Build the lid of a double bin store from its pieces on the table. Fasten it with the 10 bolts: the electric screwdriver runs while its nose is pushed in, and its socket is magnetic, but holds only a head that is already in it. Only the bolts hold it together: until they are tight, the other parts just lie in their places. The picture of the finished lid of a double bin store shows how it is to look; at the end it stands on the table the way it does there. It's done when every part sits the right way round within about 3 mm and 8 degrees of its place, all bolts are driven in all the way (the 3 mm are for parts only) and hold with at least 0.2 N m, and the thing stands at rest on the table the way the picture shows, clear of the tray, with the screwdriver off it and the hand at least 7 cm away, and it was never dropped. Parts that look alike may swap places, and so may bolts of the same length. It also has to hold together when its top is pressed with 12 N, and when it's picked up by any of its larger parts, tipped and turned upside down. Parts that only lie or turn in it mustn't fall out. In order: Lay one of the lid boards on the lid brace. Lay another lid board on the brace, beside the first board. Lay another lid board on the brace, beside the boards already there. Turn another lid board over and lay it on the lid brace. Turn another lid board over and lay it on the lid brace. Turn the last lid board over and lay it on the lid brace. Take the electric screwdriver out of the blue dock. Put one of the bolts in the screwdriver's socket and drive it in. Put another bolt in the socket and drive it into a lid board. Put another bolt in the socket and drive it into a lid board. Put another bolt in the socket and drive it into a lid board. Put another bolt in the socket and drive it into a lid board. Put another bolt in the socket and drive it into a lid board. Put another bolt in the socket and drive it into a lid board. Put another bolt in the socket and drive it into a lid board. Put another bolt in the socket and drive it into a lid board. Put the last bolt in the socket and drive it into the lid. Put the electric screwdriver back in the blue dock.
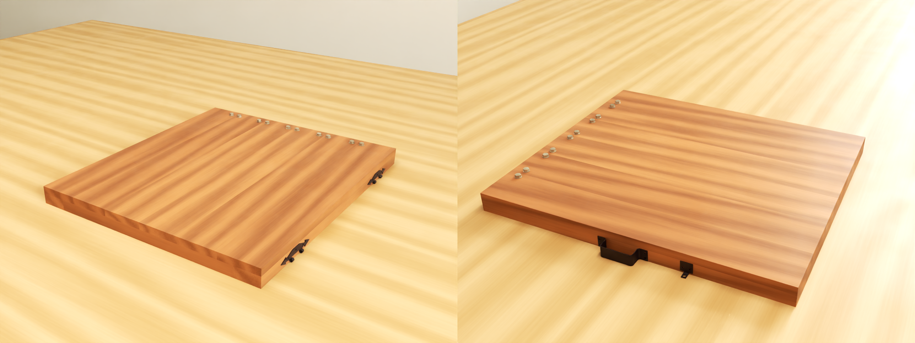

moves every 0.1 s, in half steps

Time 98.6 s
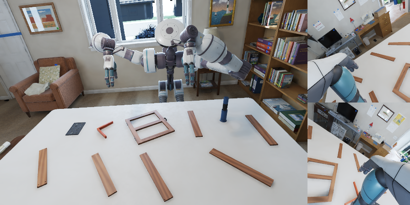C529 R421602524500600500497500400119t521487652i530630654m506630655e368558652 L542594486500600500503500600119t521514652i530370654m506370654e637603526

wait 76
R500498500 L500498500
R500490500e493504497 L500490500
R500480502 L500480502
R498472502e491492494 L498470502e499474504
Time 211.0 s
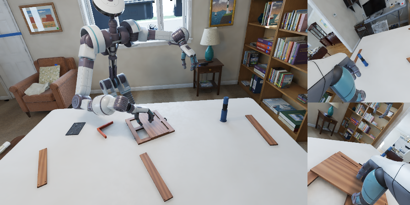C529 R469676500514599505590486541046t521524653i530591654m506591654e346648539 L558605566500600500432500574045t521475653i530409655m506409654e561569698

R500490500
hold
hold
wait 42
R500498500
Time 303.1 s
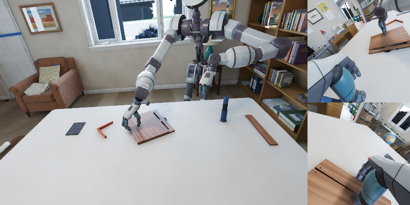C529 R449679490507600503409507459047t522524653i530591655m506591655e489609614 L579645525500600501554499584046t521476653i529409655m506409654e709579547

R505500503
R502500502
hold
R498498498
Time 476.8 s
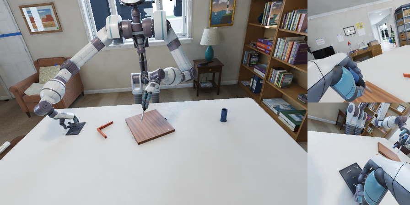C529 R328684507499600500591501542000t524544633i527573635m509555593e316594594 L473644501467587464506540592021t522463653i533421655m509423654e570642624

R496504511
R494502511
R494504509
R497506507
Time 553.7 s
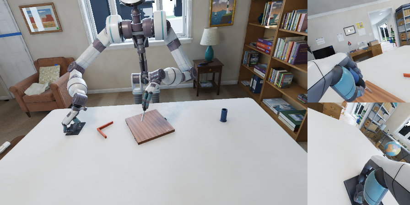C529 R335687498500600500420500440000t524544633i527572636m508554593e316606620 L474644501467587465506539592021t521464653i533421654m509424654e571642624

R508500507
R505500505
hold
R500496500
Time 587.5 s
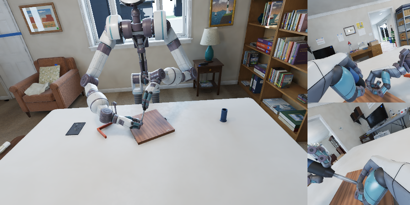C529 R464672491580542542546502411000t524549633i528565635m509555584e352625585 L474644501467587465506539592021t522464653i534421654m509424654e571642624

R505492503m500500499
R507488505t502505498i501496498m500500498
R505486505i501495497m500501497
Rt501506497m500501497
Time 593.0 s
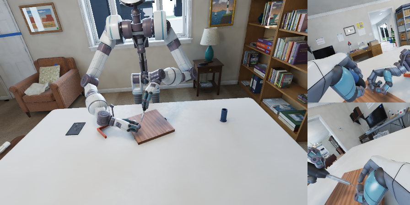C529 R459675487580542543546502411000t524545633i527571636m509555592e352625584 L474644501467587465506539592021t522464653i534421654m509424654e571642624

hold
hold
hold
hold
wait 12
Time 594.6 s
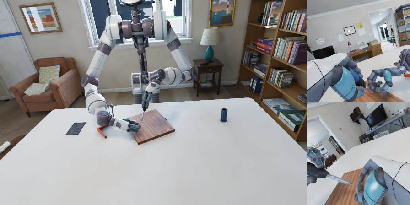C529 R459675487580542543546502411000t524545633i527571636m509555592e352625584 L474644501467587465506539592021t522464653i534421654m509424654e571642624

hold
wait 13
R500500498t500499500i500502499 L502496500
R499500496 L508492498502500500500
R501500494498496502500 L518488490503500495500
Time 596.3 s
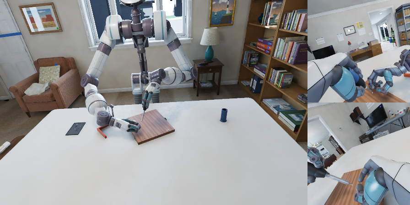C529 R459675487580542543546502411000t524544633i527573635m509555593e353625584 L475643501467588466506538592021t522464653i534421654m509424654e571642623

R504498489497492505500 L528484480507502492500
R509498484495490507500 L540482465512504487500
R515502483494486509500 L549482453517504482500
R523504483492482512500 L555486443520504479500
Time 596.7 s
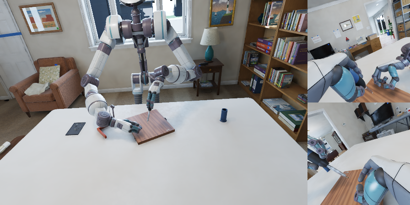C529 R461675484573548548554502416000t524544633i527573635m509555593e356623578 L484641493476594475512529595021t522464653i534421654m509424654e578636611

R527502484491480514500 L556492437524506477500
R530500486489478515500 L554504435524506477500
R530502488489478515500 L548514439522504477500
R530502489486478513500 L540520449518504480500
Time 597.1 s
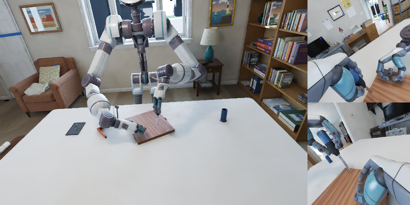C529 R467677481560559554567501425000t524544633i527573635m509555593e363620567 L496643480493599492519509598021t522464653i534421654m509424654e582627592

R531502491486478513500 L530520459513504485500i496520493
R531504491486478513500 L521518473508502490500
R531506491486478511500 L511514485505500495500
R529506494486480511500 L505508495
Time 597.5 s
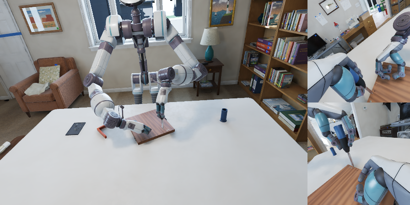C529 R473678479545569556578500437000t524544633i527573635m509555593e371616559 L500647475499600499521502598021t522464653i533421654m509424654e581624585

R527508494486482511500
R523510495487484507500
R518512498491488506500
R514512499495492503500e516490486
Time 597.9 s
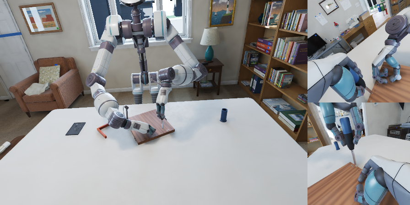C529 R478681479535576555584500446000t524544633i527573635m509555593e378615554 L501648475499600498521502598021t522464653i533421654m509424654e581624585

R507506496
R503502497498498500500 L500498500
hold
R500500502
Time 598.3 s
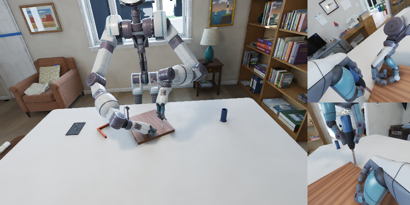C529 R478682478534577555585500447000t524544633i527573635m509555593e379613552 L501648475499600498521502598021t522464653i533421654m509424654e581624585

hold
hold
hold
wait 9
Lm499510496
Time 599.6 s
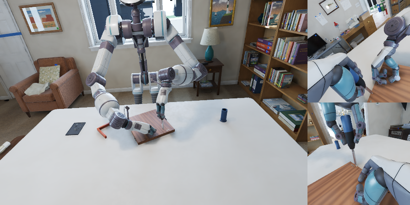C529 R478682478534577554585500447000t524544633i527573635m509555593e379613552 L501647475499600498520502598021t522464653i533421654m509424654e581624585

hold
hold
hold
Lt503469489
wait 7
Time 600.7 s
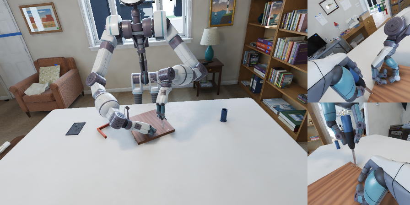C529 R478682478534577554585500447000t524544633i527573635m509555593e379613552 L501647475499600498520502598021t522464653i533421654m508424654e581624585

hold
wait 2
Lt502469489
hold
hold
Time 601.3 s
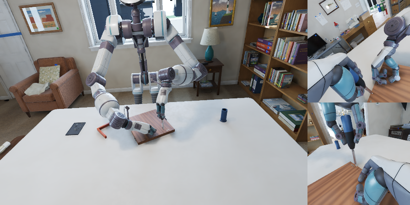C529 R478682478534577554585500447000t524544633i527573635m509555593e379613552 L501647475499600498520502598021t521464653i533421654m508424654e581624585

Lt503469489
hold
hold
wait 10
L498502500
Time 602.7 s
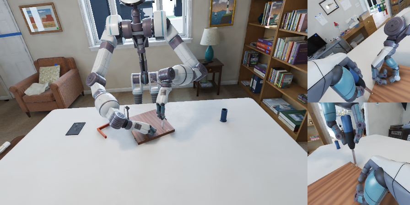C529 R478682478534577554585500447000t524544633i527573635m509555593e379613552 L501648475499600498520502598021t521463653i533421654m508424654e581624585

L496508501
L496510501
L498508498
L500508498
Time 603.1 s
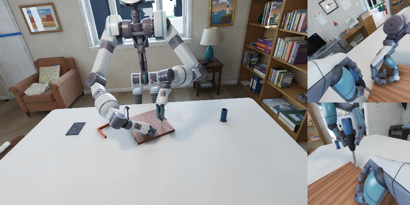C529 R478682478534577554585500447000t524544633i527573635m509555593e379613552 L500650475499600498520502598021t521463653i533421654m508424654e581624585

L500508500
L500510502
L500510500
L500510500
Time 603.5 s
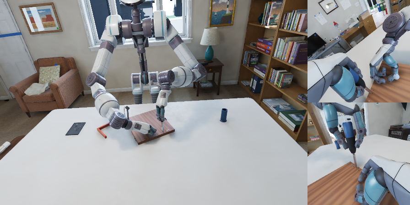C529 R478682478534577554585500447000t524544633i527573635m509555593e379613552 L500652475499600498521502598021t521463653i533421654m508424654e580625586

L500508500
L500510500
L500510500
L500498500
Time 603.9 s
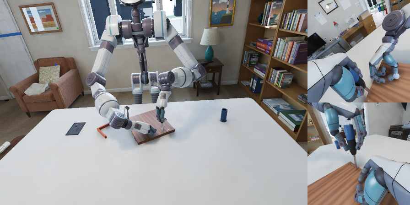C529 R478682478534577554585499447000t524544633i527573635m509555593e379613552 L500654475499600498520502598021t521463653i533421654m508424654e580625586

hold
hold
hold
hold
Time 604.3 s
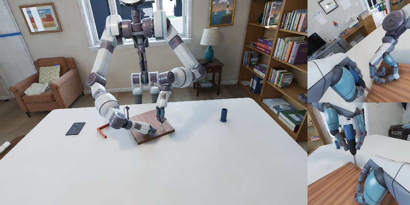C529 R478682478534577554585500447000t524544633i527573635m509555593e379613552 L500654475499600498520502598021t521463653i533421654m508424654e580625586

hold
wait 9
L500500502
L500504502
L500508500
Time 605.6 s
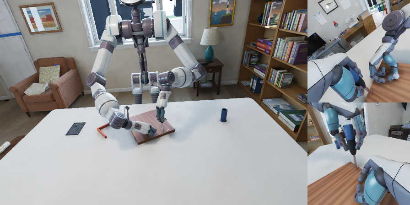C529 R478682478534577554585499447000t524544633i527573635m509555593e379613552 L500654475499600498520502598021t521463653i533421654m508424654e580625587

L500514500
L500516500
Lm500511496
hold
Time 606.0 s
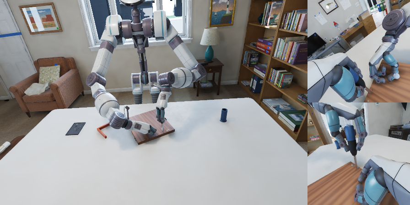C529 R478682479534577554585499447000t524544633i527573635m509555593e379613553 L500655475499600498520502598021t521463653i533421654m508424654e580626587

hold
hold
hold
hold
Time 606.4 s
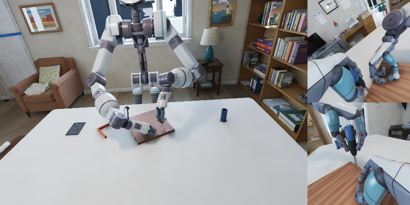C529 R478682479534577555585500447000t524544633i527573635m509555593e379614552 L500655475499600498520502598021t521463653i533421654m508424654e580626587

L500510502
hold
hold
hold
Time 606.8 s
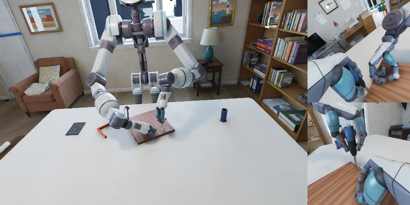C529 R478682479534577554585500447000t524544633i527573635m509555593e379614552 L500655475499600498520502598021t521463653i533421654m508424654e580626587

hold
hold
L500510500
hold
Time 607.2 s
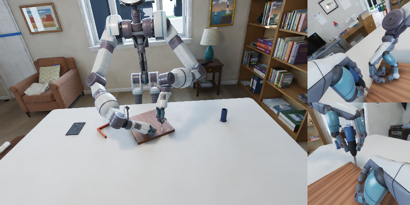C529 R478682479534577554585500447000t524544633i527573635m509555593e379613552 L500655475499600498520502598021t521463653i533421654m508424654e580626587

L500510502
L500510502
hold
hold
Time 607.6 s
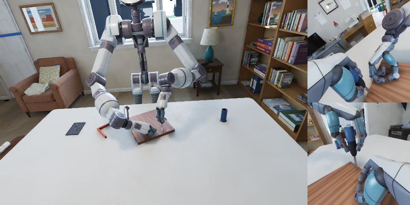C529 R478682479534577554585499447000t524544633i527573635m509555593e379613552 L500655475499600498520502598021t521463653i533421654m508424654e580626587

hold
hold
L500510500
hold
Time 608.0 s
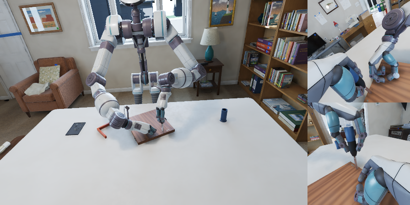C529 R478682478534577554585499447000t524544633i527573635m509555593e379613552 L500655475499600498520502598021t521463653i533421654m508424654e580626587

L500510502
L500510502
hold
hold
